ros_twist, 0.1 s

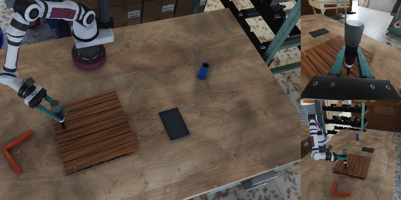R 393 -186 171, 71 63 -31, 66 -75 0, 29. Camera 1003 -117 1210, -47 24 -85, 32 94 8

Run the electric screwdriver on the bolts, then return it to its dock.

twist: {linear: {x: 0.000, y: 0.000, z: 0.000}, angular: {x: 0.00, y: 0.00, z: 0.00}}
gripper: {position: 0.000}
